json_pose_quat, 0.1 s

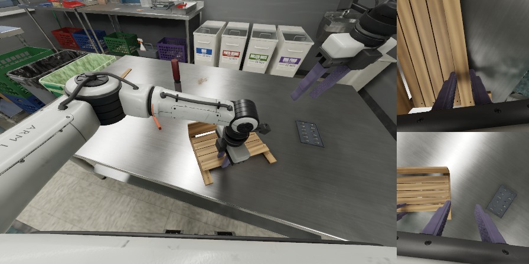R 515 -329 256, 20 4 -98, 17 -98 0, 56. L 391 -86 35, 8 3 -100, -94 -34 -9, 30. Base. Head 2 51. Camera 146 2 507, 63 2 -78, 3 -100 0
{"right": {"position": [0.515, -0.329, 0.256], "rotation": [0.009, -0.991, -0.086, -0.103], "gripper": 0.056}, "left": {"position": [0.391, -0.086, 0.035], "rotation": [0.037, -0.818, 0.574, -0.024], "gripper": 0.030}, "base": [0.000, 0.000, 0.000], "head": [0.028, 0.887]}

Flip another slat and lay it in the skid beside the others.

{"left": {"position": [0.391, -0.086, 0.034], "gripper": 0.024}, "head": [0.026, 0.887]}
